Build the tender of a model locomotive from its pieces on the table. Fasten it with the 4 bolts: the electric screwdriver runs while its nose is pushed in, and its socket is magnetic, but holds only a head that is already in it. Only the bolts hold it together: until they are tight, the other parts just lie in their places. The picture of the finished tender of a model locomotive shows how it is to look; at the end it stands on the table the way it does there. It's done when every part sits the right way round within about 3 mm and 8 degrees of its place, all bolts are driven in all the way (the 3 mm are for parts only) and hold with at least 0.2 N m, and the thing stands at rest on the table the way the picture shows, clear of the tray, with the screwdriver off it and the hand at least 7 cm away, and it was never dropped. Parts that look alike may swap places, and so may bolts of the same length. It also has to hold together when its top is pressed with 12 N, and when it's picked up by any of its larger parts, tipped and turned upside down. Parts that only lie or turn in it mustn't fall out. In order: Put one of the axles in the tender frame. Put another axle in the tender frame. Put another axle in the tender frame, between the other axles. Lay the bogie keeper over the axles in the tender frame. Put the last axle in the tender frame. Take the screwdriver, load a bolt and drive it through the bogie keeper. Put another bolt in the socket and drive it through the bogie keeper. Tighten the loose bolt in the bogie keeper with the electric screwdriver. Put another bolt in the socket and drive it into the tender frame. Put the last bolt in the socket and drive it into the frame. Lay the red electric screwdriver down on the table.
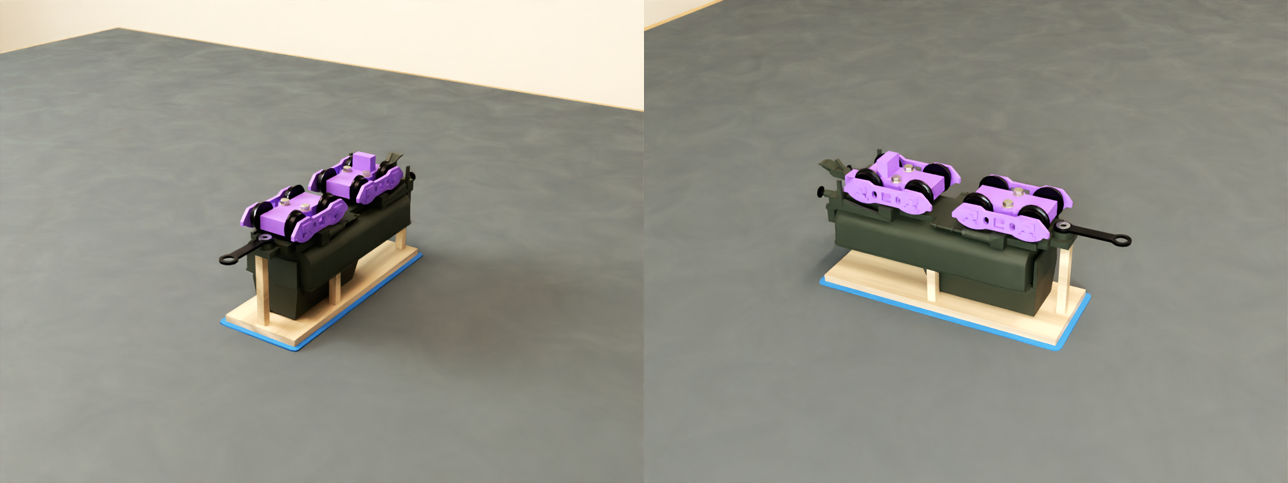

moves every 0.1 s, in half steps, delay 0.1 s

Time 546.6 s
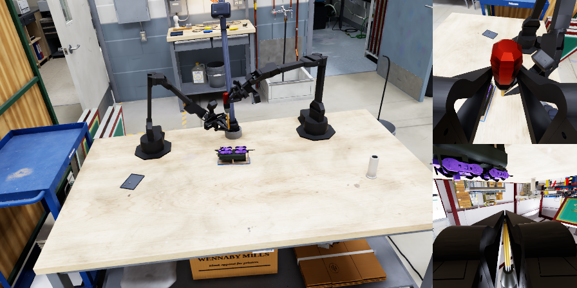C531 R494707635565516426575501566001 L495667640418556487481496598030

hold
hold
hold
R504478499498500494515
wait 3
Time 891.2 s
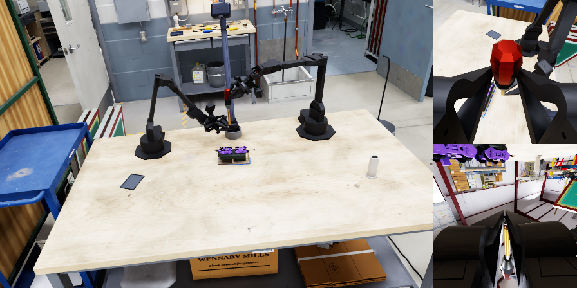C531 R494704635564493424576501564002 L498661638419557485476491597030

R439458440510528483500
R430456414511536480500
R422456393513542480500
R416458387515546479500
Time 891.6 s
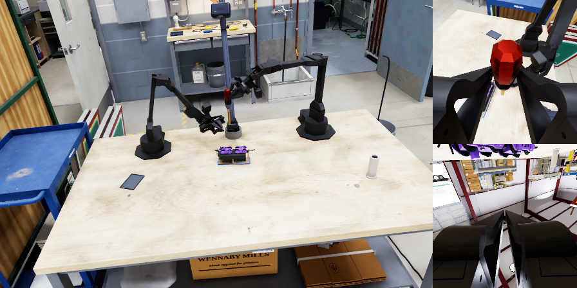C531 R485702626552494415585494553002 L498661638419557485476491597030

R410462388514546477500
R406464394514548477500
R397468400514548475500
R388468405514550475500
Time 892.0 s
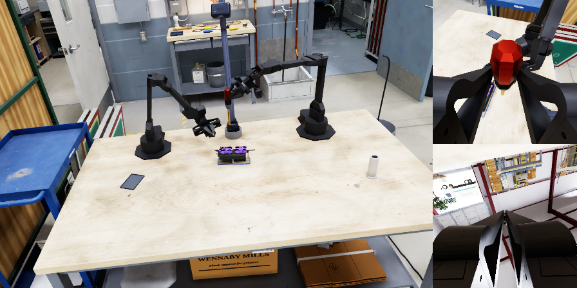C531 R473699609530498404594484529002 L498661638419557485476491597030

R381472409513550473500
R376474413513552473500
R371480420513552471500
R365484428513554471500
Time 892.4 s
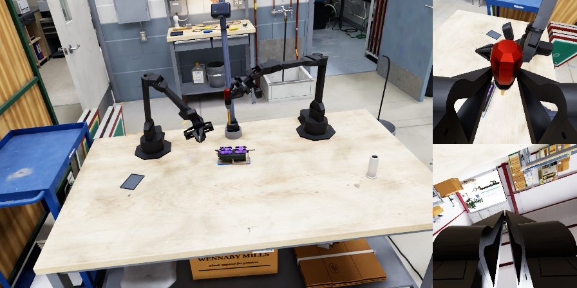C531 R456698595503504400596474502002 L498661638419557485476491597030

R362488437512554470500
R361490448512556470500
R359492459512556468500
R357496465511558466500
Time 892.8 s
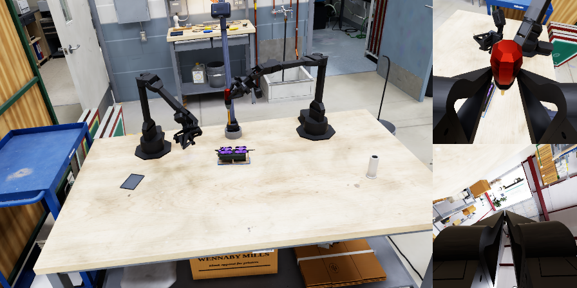C531 R435699585475513404589463472002 L498661638419557485476491597030

R356498474511560464500
R358500484509562460500
R359502494507564459500
R362508504506566455500
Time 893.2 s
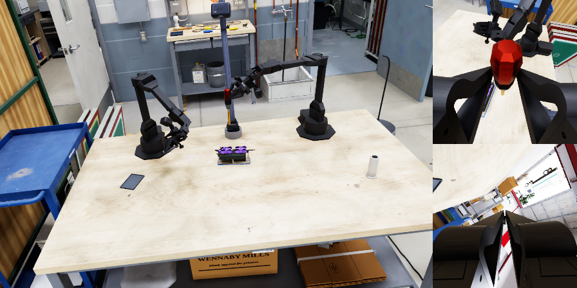C531 R414701581449527418568454443002 L498661638419557485476491597030

R363512516505570453500
R366518525502574449500
R370524534501580446500
R379532542498586440500
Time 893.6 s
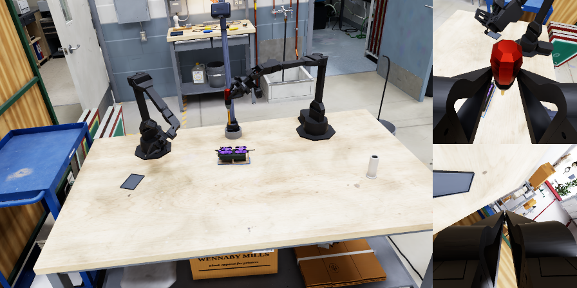C531 R390707584429547448524447419002 L497661638419557485476491597030

R393538549495590437500
R409544553491596432500
R431548551489598430500
R450552543484602430500
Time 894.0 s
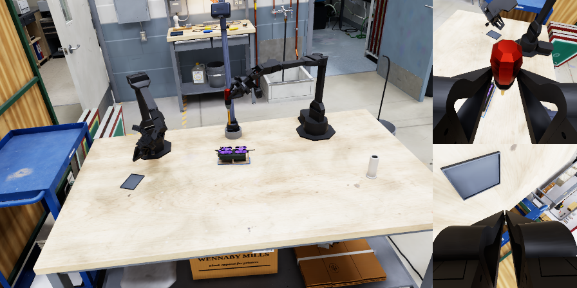C531 R376714592429567480473448419002 L497661638419557485476491597030

R470552527480602429500
R486550508476604430500
R498548486474602430500
R506546463470602431500
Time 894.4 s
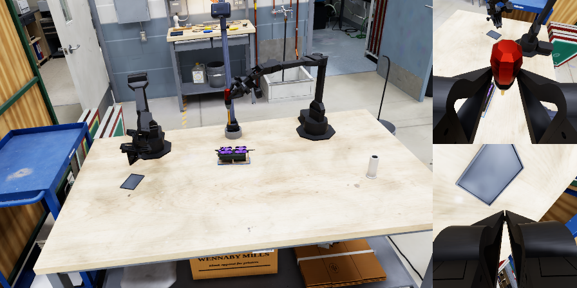C531 R371725597461592508415467459002 L497661638419557485476491597030

R507544444470596438500
R505542430470586446500
R501540431476570459500
R498538442481550470500
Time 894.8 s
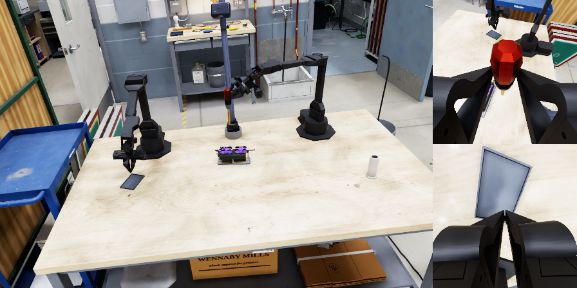C531 R372732589494600506400494507002 L497661638419557485476491597030

R499534461489534482500
R500530479
R499522490496510495500
R499512496
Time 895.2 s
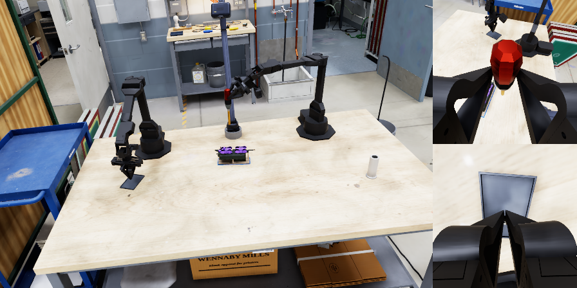C531 R373737585503600502402502521002 L497661638419557485476491597030

hold
hold
R500502500500500500500
hold
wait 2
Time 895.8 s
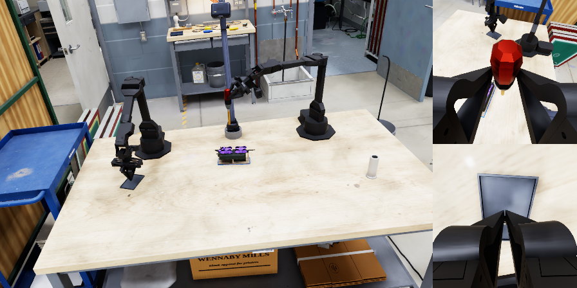C531 R373738585503600502402503522002 L497661638419557485476491597030

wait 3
R500502500
R500506500
R500508500
R501510502
R501512502
R501512502
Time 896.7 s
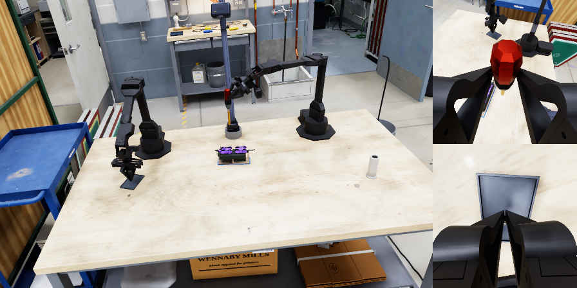C531 R373739586503600502402503522002 L497661638419557485476491597030

R501512502
hold
R500506500
hold
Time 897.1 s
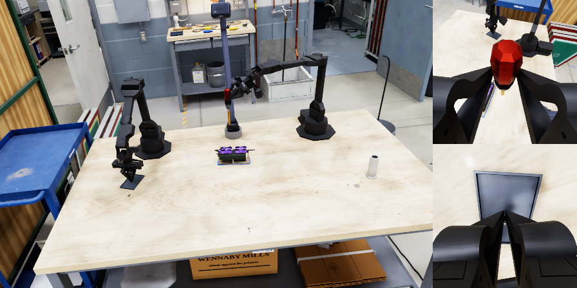C531 R373741586503600502402503522002 L497661638419557485476491597030

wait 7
R500502500
hold
R500504500
hold
R500504500
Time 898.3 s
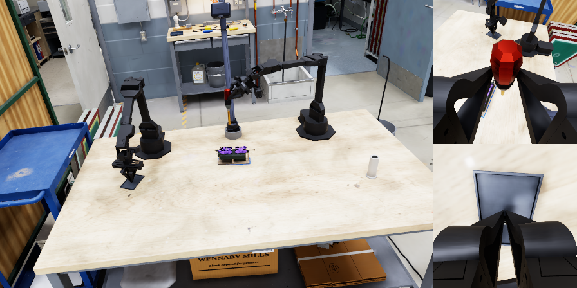C531 R373741586503600502402503522002 L497661638419557485476491597030

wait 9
R502502499
hold
R502504499
hold
hold
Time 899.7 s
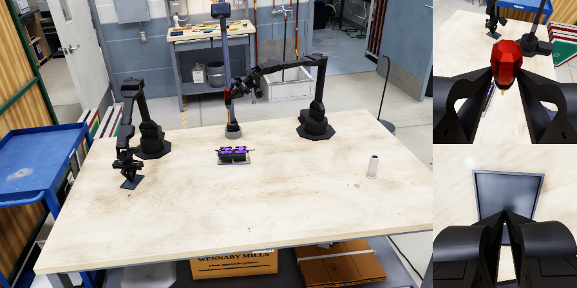C531 R373742586503600502402503522002 L497661638419557485476491597030

hold
hold
hold
hold
hold
hold
hold
hold
R502504499
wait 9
L502472501
R501502498
R500496494498500501500
R500492492496500501500
R499486490494500502500
R499484488494500502528
hold
hold
hold
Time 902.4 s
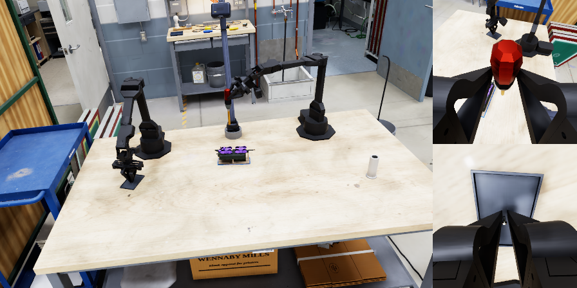C531 R372742586503600502402502522011 L497661638419557485476491597030

hold
hold
hold
hold
R499484490
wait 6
R499482488
R499474488
R498464486492498502505
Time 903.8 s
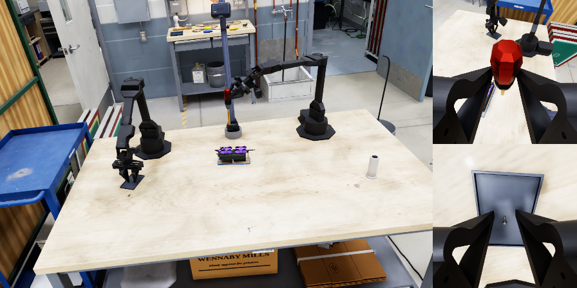C531 R372742586503600502402502522030 L497661638419557485476491597030

R498454484
R497442482
R497432482
R498424484490498501503
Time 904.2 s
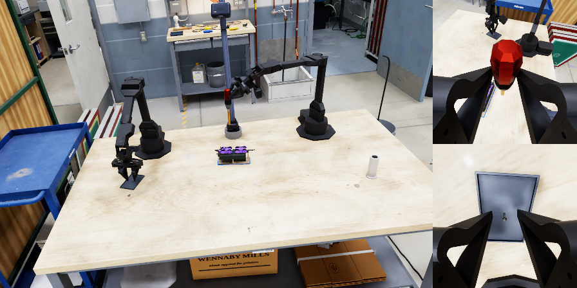C531 R372738586503600502402502521035 L497661638419557485476491597030

R498418486
R499418488
R499422488490498501500
R499428488
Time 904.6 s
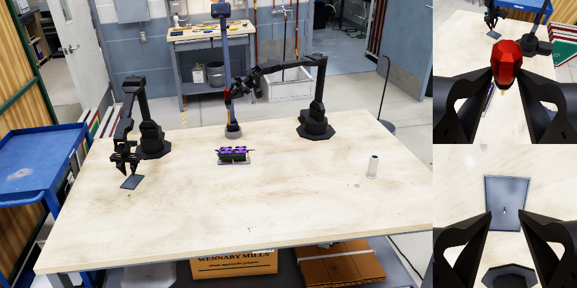C531 R373730585503600502402503521038 L497661638419557485476491597030

R497438488
R497450488492498502505
R497464490494498502500
R497476490
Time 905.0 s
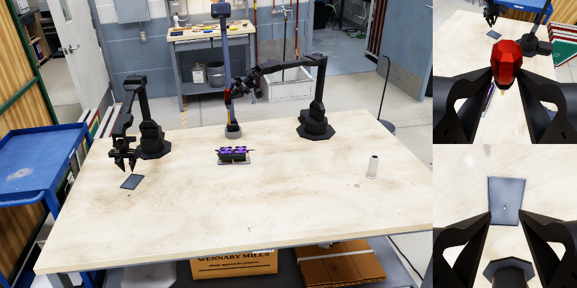C531 R373724585503600502402503520043 L497661638419557485476491597030

R498480492494500502497
hold
hold
hold
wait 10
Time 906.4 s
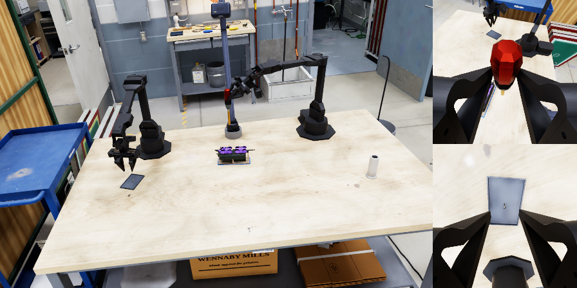C531 R372724585503600502402503520040 L497661638419557485476491597030

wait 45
R501496496496500501500
R502512499500502500493
R502526501500504500500
R503538503502506499496
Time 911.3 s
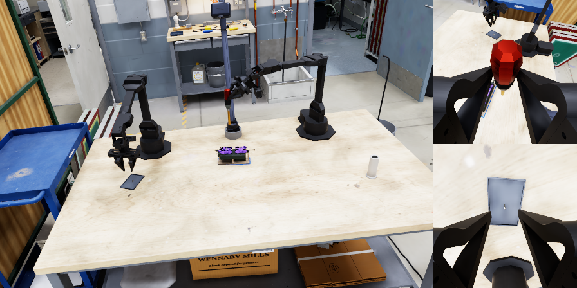C531 R372724585503600501402503520033 L497661638419557485476491597030

R503542503
R502540501500504500500
R502534501
R502526499
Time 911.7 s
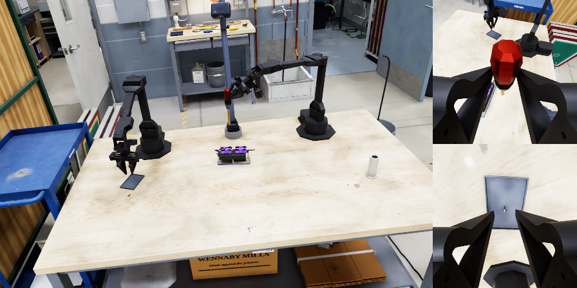C531 R373730585503600502403503523030 L497661638419557485476491597030

hold
hold
hold
hold
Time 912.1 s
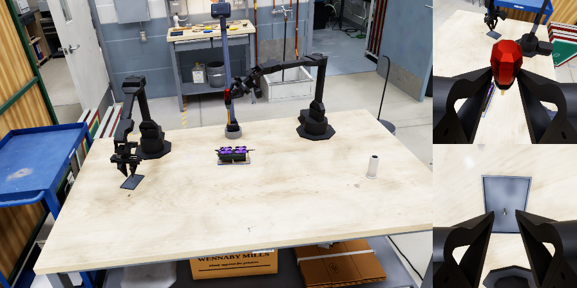C531 R373733585503600502403503523030 L497661638419557485476491597030

R502502499
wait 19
R504504499500502500493
R504508499
R504514501498502501493
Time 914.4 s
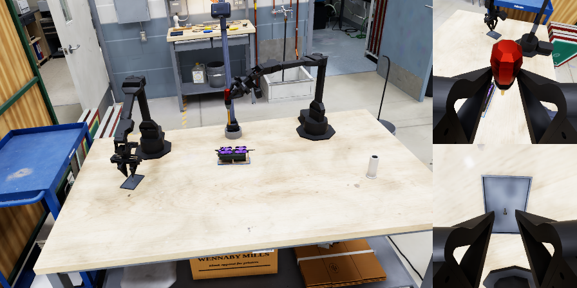C531 R373733585503600502403503523024 L497661638419557485476491597030

R502518501498500501493
R502522501
R503524503500500500496
R503524503
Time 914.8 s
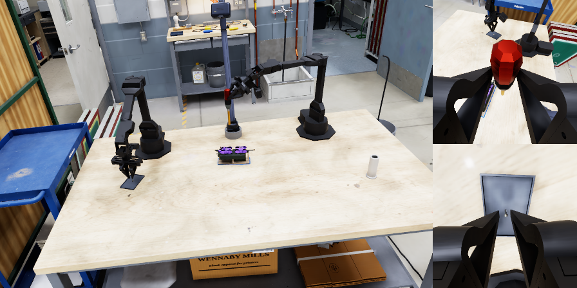C531 R373736586503600502403503524012 L497661638419557485476491597030

R504522501
R504516499
hold
hold
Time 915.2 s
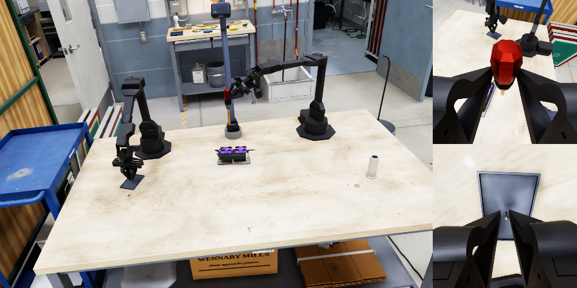C531 R373739586503600502403502523012 L497661638419557485476491597030

R502502499
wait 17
R499502498
R499504498
R498506499
R496508501
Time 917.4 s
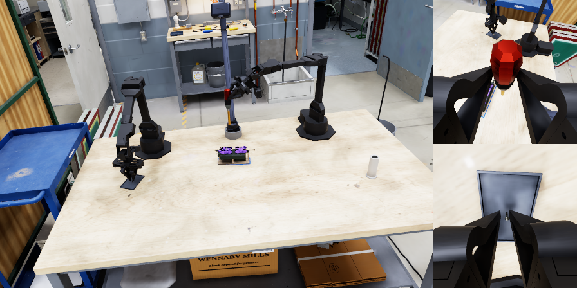C531 R373739586503600502403502523012 L497661638419557485476491597030

R494510502
R496510501
R496510501
R498508501
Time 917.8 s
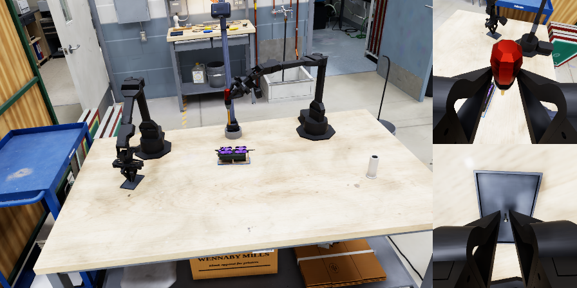C531 R373741586503600502403502524012 L497661638419557485476491597030

hold
hold
hold
hold
hold
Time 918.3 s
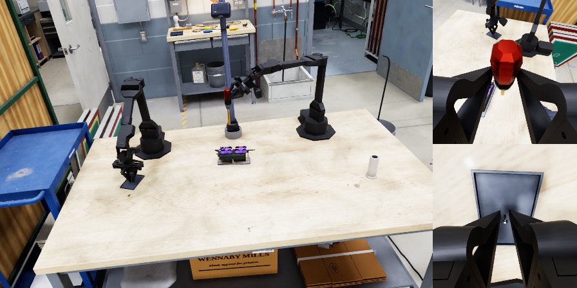C531 R373742586503600502403502524012 L497661638419557485476491597030

hold
hold
hold
hold
hold
R500502500
hold
R500504500
hold
hold
hold
hold
hold
hold
hold
hold
hold
hold
R500504500
hold
R500506500
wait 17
R499506498500502500496
